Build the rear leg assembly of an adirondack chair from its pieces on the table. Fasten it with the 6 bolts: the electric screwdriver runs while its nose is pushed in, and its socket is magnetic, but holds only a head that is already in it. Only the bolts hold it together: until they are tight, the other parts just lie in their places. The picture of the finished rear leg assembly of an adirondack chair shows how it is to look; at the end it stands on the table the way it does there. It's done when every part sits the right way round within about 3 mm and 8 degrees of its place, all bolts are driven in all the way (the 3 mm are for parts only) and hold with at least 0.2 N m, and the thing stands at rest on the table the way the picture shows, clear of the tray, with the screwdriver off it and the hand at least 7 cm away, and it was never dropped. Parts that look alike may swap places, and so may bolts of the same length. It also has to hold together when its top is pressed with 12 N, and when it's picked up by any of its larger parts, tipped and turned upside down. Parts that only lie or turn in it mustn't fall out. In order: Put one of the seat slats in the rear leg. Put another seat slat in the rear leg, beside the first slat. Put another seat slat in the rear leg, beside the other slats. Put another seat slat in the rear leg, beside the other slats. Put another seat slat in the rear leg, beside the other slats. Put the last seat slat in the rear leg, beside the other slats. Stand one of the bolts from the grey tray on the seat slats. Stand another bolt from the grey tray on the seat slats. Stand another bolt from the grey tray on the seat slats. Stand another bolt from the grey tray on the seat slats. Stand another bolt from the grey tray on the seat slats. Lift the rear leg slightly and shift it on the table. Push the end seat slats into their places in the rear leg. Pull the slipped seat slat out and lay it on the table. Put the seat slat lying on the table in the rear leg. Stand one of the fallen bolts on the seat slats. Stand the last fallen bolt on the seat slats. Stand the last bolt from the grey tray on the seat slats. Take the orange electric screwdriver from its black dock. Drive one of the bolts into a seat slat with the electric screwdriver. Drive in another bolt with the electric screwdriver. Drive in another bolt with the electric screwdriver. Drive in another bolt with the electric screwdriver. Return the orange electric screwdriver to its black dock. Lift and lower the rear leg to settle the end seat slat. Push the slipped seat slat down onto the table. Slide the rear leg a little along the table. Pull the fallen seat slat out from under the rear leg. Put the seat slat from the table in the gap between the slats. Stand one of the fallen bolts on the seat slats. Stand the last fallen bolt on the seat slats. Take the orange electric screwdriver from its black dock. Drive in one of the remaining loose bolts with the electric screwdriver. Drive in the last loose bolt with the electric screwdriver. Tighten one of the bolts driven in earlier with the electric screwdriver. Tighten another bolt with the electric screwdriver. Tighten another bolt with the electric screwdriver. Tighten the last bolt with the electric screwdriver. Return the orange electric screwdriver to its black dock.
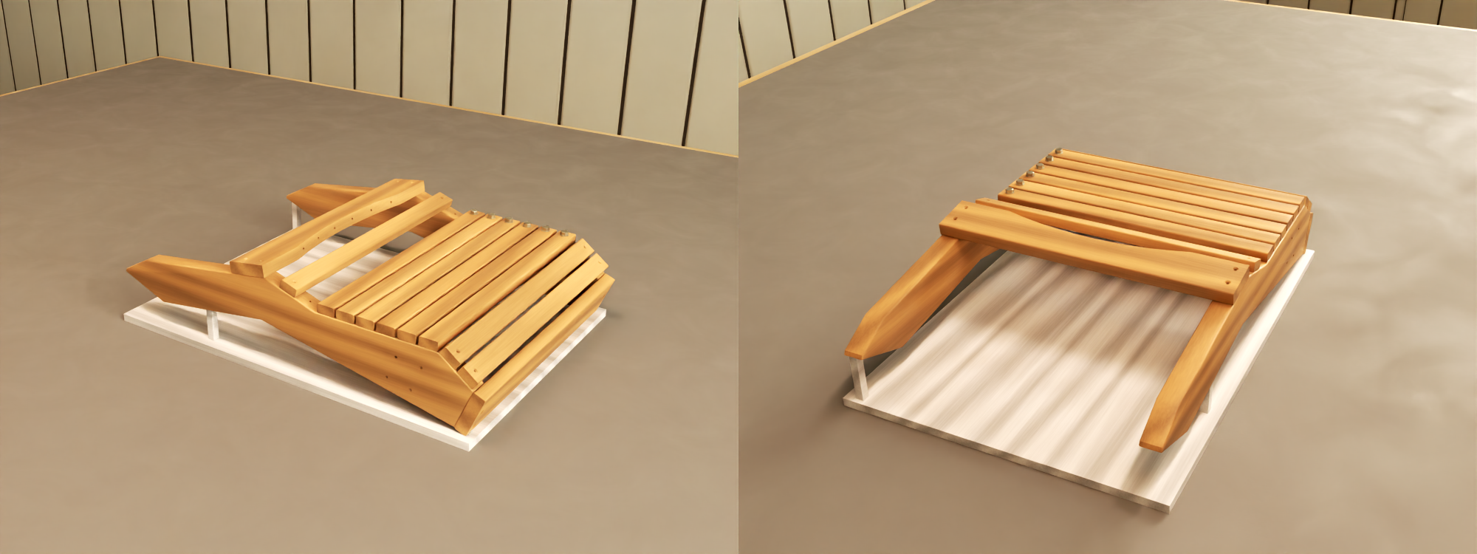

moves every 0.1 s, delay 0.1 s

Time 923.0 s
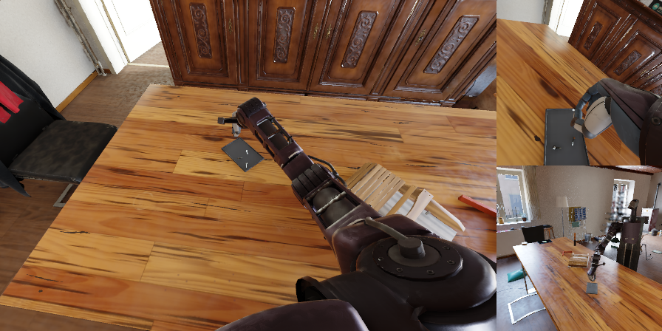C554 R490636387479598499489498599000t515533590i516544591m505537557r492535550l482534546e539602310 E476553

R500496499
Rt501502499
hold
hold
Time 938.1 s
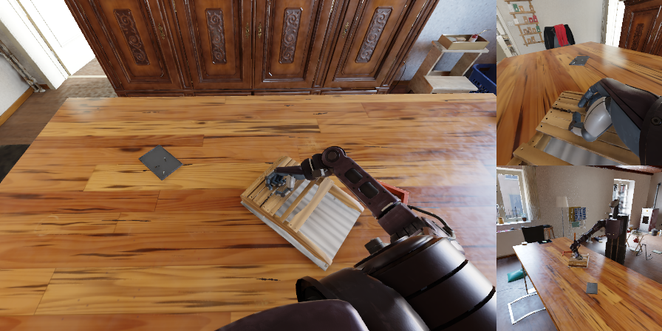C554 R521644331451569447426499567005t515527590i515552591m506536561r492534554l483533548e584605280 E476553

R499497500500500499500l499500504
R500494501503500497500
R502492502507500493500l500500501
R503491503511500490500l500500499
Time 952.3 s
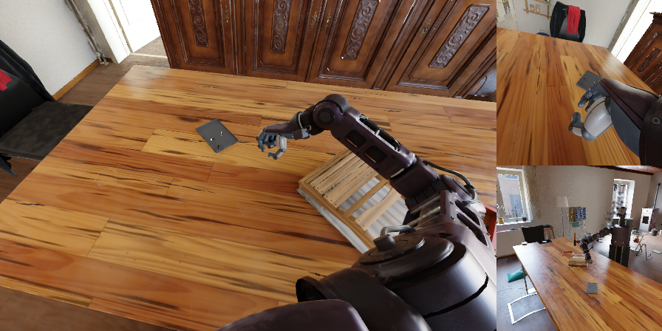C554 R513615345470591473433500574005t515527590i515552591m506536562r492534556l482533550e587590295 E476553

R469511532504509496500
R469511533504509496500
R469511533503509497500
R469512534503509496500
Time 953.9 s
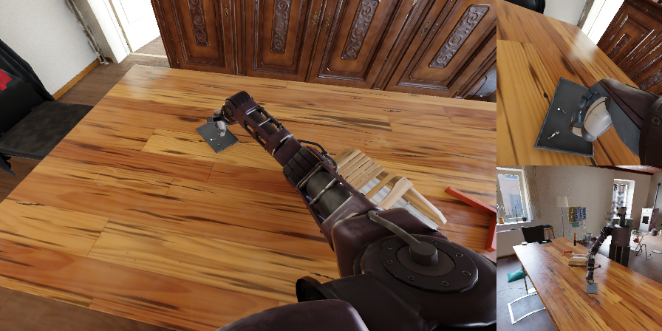C554 R476637386480598493463499593005t515527590i515552591m506536562r492534556l482533550e533595315 E476553

hold
hold
hold
hold
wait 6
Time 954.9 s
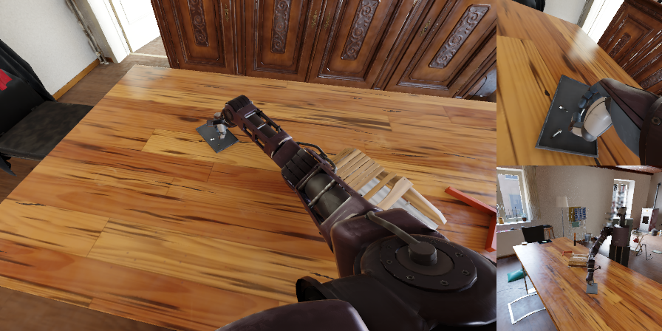C554 R476639386480598494463498593005t515527590i515552591m506536562r492534556l482533550e533595315 E476553

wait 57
R498500498
R496502498
R491504496
R487506495
R488507494
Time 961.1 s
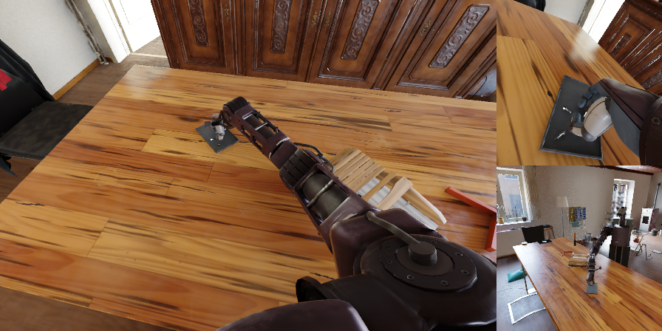C554 R474640385480598493463499593005t515527590i515552591m506536562r492534556l482533550e532595315 E476553

R492508496
R495507497
hold
R499501499
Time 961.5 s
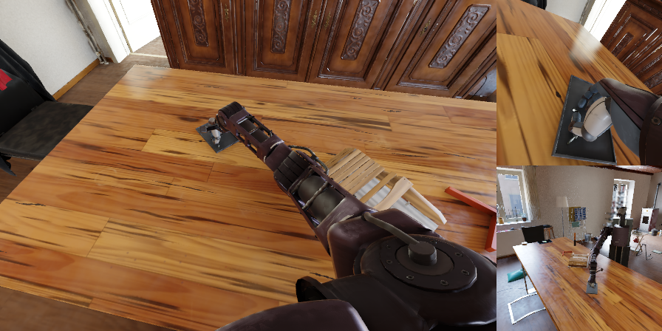C554 R471643384480598493463499593005t515527590i515552591m506536562r492534556l482533550e529596314 E476553

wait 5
R500500499
R500501499
hold
R499501499
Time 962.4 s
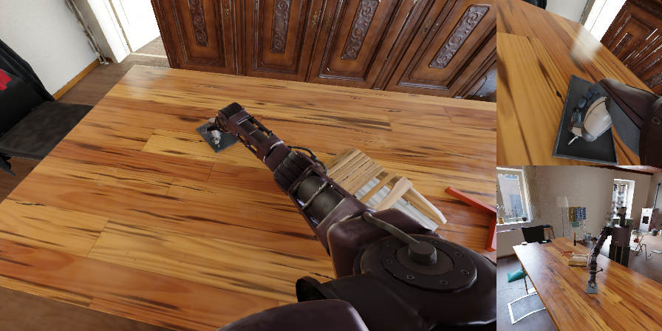C554 R471644384480598494463498593005t515527590i515552591m506536562r492534556l482533550e529596314 E476553

R499501499
R499501499
R500502499
R500499499t499500501
Ri500501501
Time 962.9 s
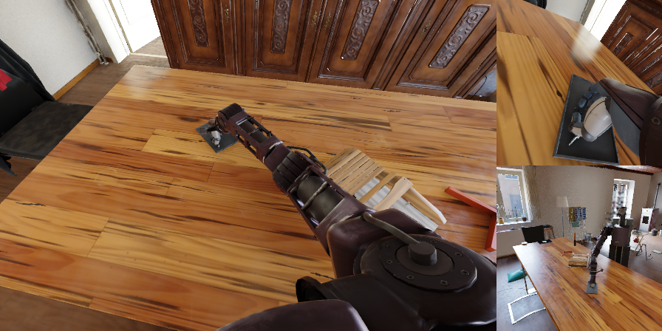C554 R471644385479598494463498593005t515527590i515552591m506536562r492534556l482533550e528596314 E476553

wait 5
Rt500499500
hold
R500501499t500502500i500497499
Rt500502499r499500499
Rt501505498i501495498m500500498r500500498l500500498
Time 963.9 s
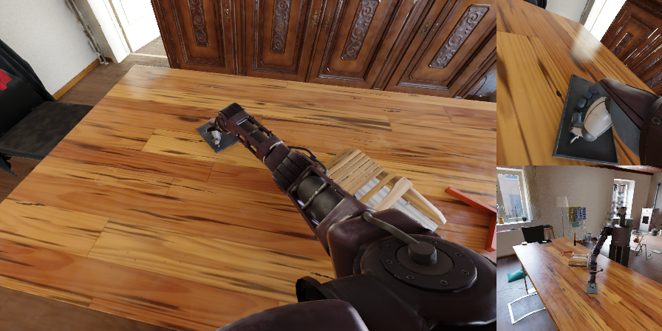C554 R471644385480598494463498593004t515527590i515551592m506536562r492534556l482533550e528596314 E476553

R499500499i501496498m500500497r500500497l501500498
Rt500504499
Ri500498499m500500497r500500498l501500498
Rt499500502i499501502m500500503r500500502l500500502
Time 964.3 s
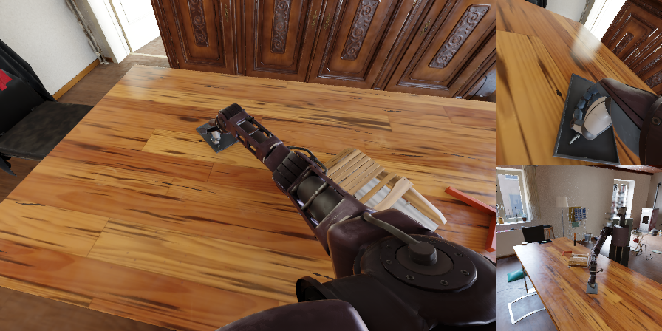C554 R471644384480598493463499593000t515532589i516547590m506536559r492533553l483533548e528596313 E476553

R500500499t500498501i500500501
Rt500501500i500498500m500501501r500501500l500501500
R500501499t501503499i501496499m500500497r500500497l500500498
Rt500503499m500500497r500500497
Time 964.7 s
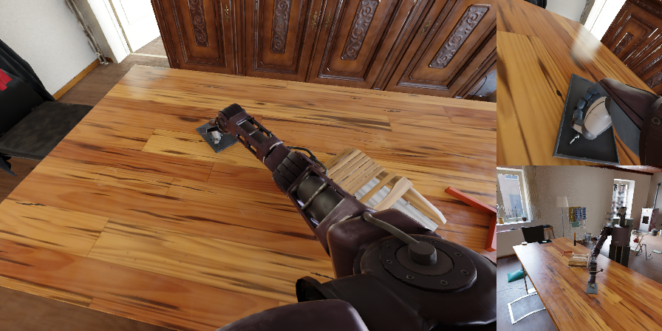C554 R471644385480598494463498593000t515532589i516546590m506536561r492534554l482533549e528596314 E476553

Rm500500497r500500498l500500498
Rm500500497r500500498l500500498
hold
Rm500500498r499501498l500501498
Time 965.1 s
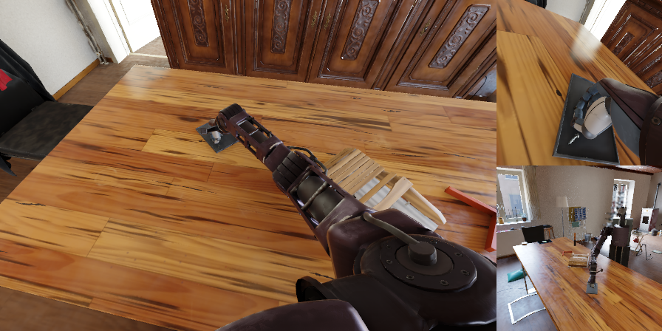C554 R471644385480598494463498593000t515533589i516545590m506536557r492534551l482533546e528596314 E476553

Rt500502500m500501499
Ri500498499
Rr500501499
Re493506495
hold
Ri500497499
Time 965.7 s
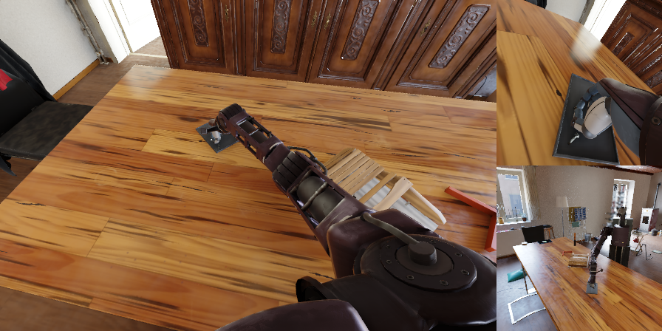C554 R471644385479598494463498593000t515534589i516545590m506537555r492535549l482534545e527597313 E476553

hold
hold
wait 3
R499500499i500498500
R499498499t500501500
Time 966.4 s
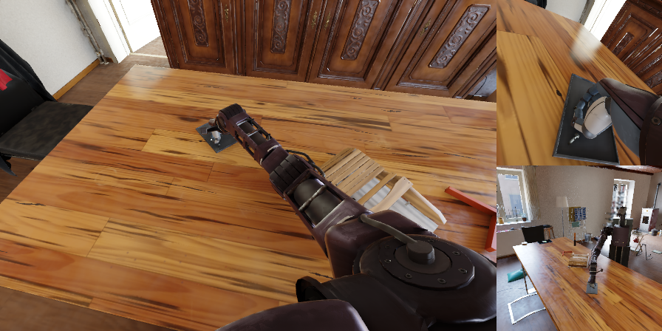C554 R471644385480598494463498593000t515534589i516545590m506537555r492535549l482534544e526598312 E476553

R500494499
R500487499r500500501
R501479498m500500501l500500501
R504473496500500501500
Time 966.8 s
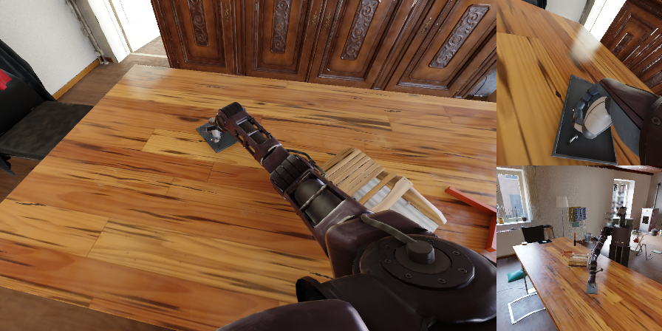C554 R471642384480598493463499593000t515533590i516544591m506537555r492535549l482534544e527598312 E476553

R510473493499499502500
R520478488498498504500
R530485482497497505500m500500501r500500501
R538489478497497506500
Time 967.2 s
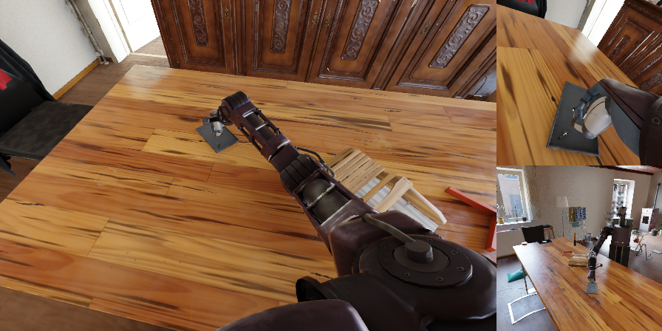C554 R475633382477597492462498593000t515533590i516544591m506537556r492535550l482534545e534598312 E476553

R542491475497496507500
R544493473496496507500
R544494473496496507500
R544495473496496507500
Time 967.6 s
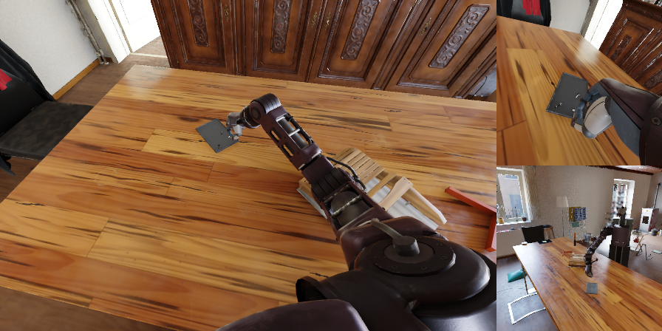C554 R490629373469594488458498591000t515533590i516544591m506537557r492535551l482534545e552603306 E476553

R544494474496496507500
R545494474496496507500
R545494474496496507500
R545494473496496507500
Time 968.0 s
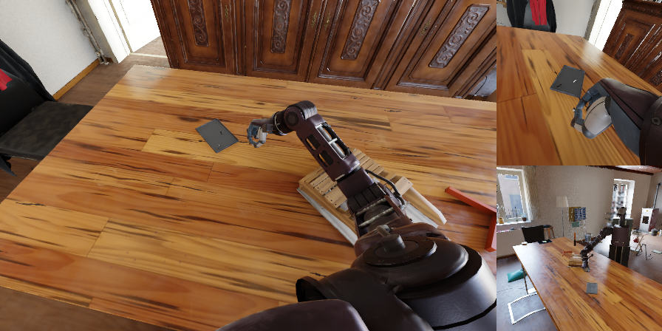C554 R507627363462590482454499589000t515533590i516544591m506537557r492535551l482534545e570604297 E476553

R544494473496497507500
R544494474495497507500
R544495474495496507500
R545495475495496507500
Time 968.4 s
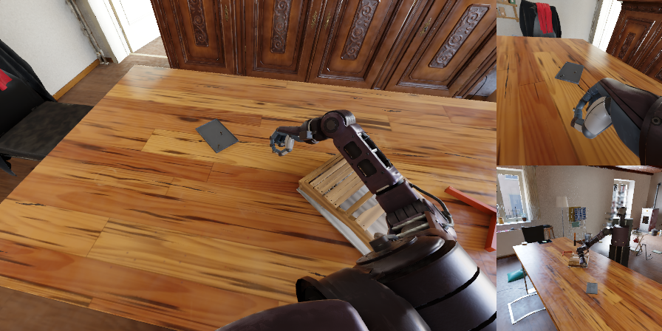C554 R524624353454586475451499587000t515533590i516544591m506537557r492535551l482534545e585601287 E476553

R544495476495496507500e528483474
R544496476495496507500e527480476
R543496476495496506500t501502500e525478477
R543496475495497506500e522478478
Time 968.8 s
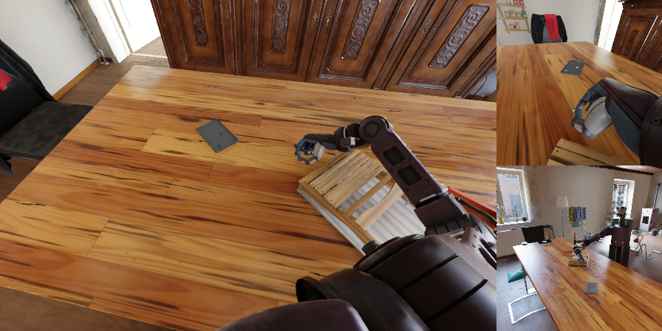C554 R541622343448579468446499584000t515533590i516544591m506537557r492535551l482534545e596595276 E476553

R543495475495497506500e522474479
R540496477496497506500i500498499e519474483
R536498480496497506500t500502499e514477488
R527504485497497505500e509483494
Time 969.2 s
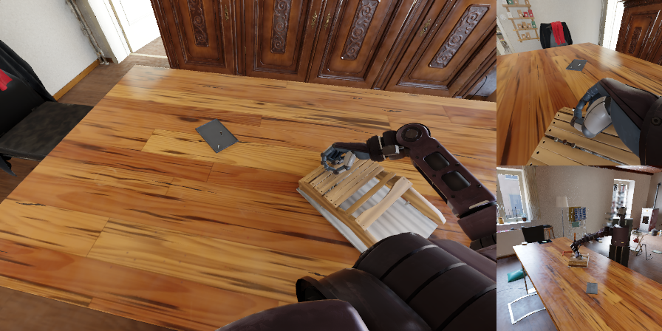C554 R557620333444573461443499582000t515534590i516544591m506537557r492535551l482534545e604585268 E476553

R517510491e506488499
R508512496e503492503
R504511499
R501508500e500497504
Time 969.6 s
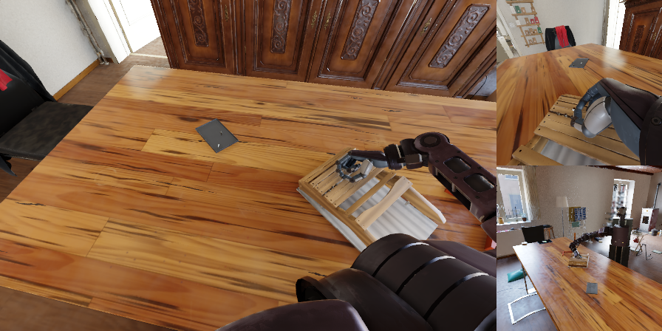C554 R565623329441569458440499580000t515534590i516544591m506537557r492535551l482534545e606580266 E476553

hold
hold
hold
hold
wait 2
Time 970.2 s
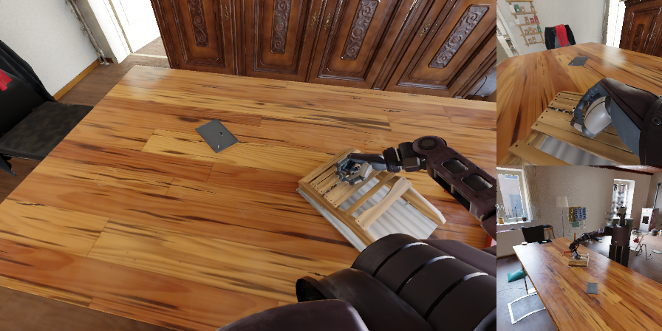C554 R566625329442569458440499580000t515534590i516544591m506537557r492535551l482534545e607580267 E476553

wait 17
R499500500
R499501500499500500500
R499502500
R499503500499501500500
R499503500
R499503499l500500501
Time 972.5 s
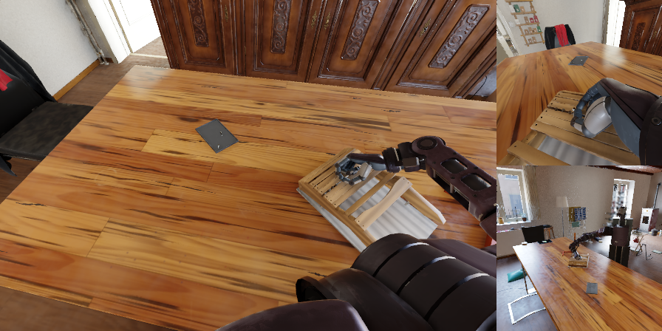C554 R566626329441569457441499581000t515534590i516544591m506537557r492535551l482534545e606580267 E476553

hold
R499503499
hold
hold
hold
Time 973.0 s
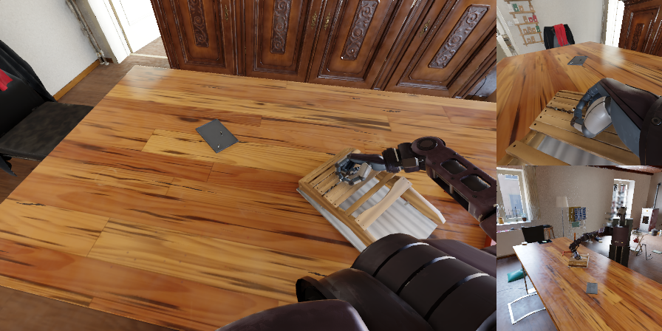C554 R566626330441569458441499581000t515534590i516544591m506537557r492535551l482534546e607580268 E476553

Rt500501499i500499499
Rt500501500i500499500
Rt500498500i500502500
Rt500496500i499504500
Rt500493500i499508500m500500501r500500501l500500501
Rm500499503r500499502l500500502
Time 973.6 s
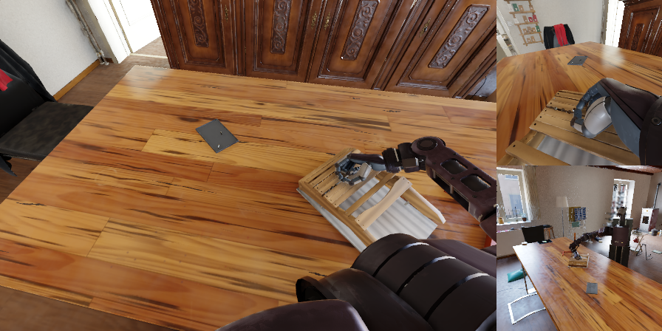C554 R566626330441570458441499581000t515532590i516546591m506537557r492535551l482534546e607580268 E476553

Rt499496500r500498503l499500503
Rm499500504l499500504
R499502500r500500502l499500504
R498500500l499500504
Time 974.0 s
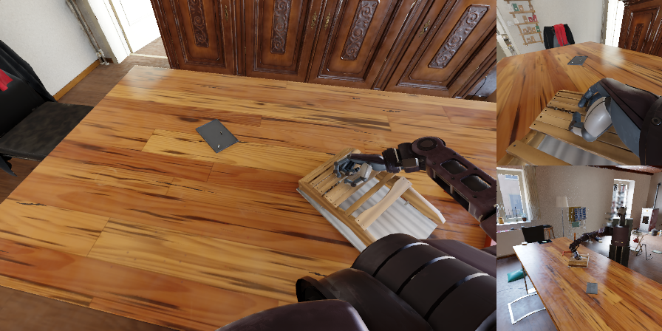C554 R566626330441570458441499581005t515527590i515552591m506536560r492533553l482533547e607580268 E476553

R499498501499500499500m500500501r500500501l499500504
R500495501502500497500r500500501l499500504
R501492502505499493500
R503491502508499489500l500499500
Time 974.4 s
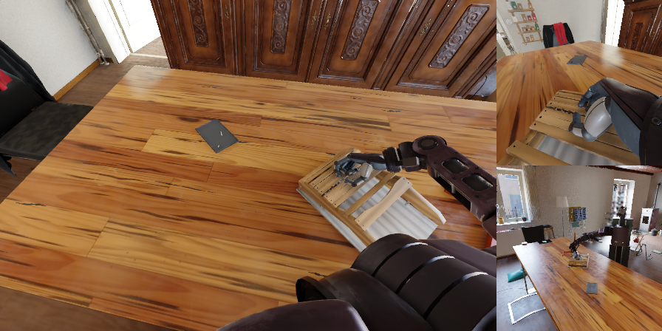C554 R566625329443571459441500581006t514526590i515553591m505536562r492534555l482533552e607579267 E476553

R503491503510500487500l500500499
R504492503511500486500
R503493503509500488500l500500498
R502495503507500490500l501500498e500501495
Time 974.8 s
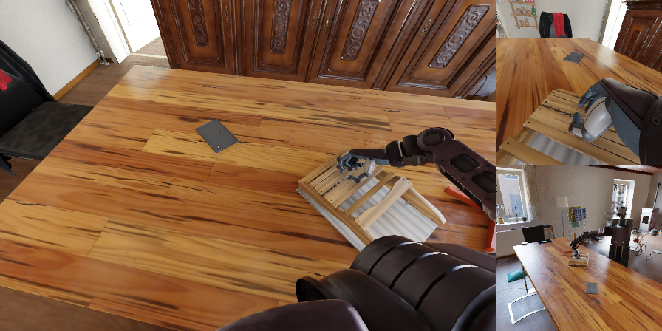C554 R568623331455584468441499581006t514526590i515553591m505536562r492534555l482533552e609576263 E476553

R500497502504500494500
hold
R499500500
hold
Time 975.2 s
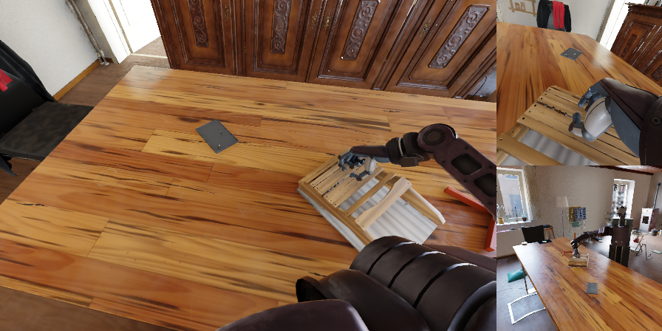C554 R569622332463589474441499581006t514526590i515553591m505536562r492534555l482533550e609577262 E476553

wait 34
R499497500
R499490500e500493500
R499481500e500483500
R499474500e500474500
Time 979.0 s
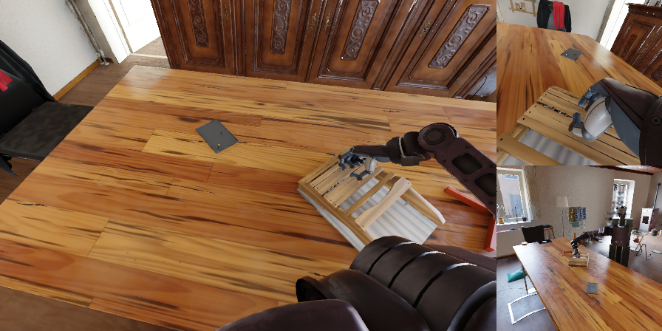C554 R569621332463589474441499581006t514526590i515553591m505536562r492534555l482533550e609576262 E476553

R499472499e500471500
R499474500e499473500
R499480500e499480500
R499489500
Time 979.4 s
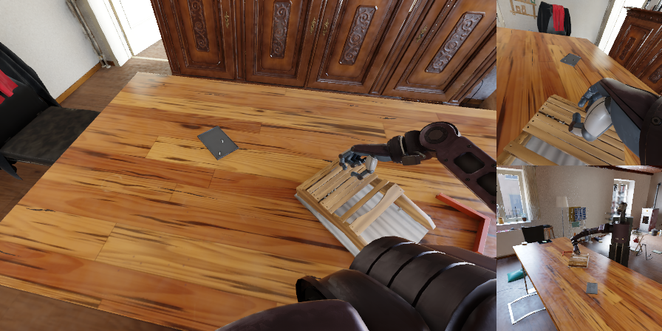C554 R569620332463589474441499581006t514526590i515553591m505536562r492534555l482533550e609576262 E476553

hold
hold
hold
hold
